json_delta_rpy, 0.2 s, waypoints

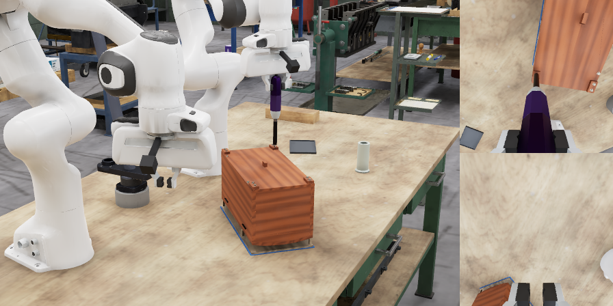R 439 -460 299, 0 0 -100, -96 -29 0, 11. L 383 170 357, 3 -1 -100, -60 -80 -1, 28. Camera 1131 -1455 757, -46 83 -32, 88 48 -1

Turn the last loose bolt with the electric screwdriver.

{"right": {"position": {"x": -0.1, "y": -0.3, "z": 0.4}, "rotation": {"roll": -0.3, "pitch": -0.2, "yaw": 0.8}}, "left": {"position": {"x": -0.2, "y": 0.4, "z": -7.9}, "rotation": {"roll": -0.1, "pitch": 0.8, "yaw": 0.4}, "grip": 0.22}}
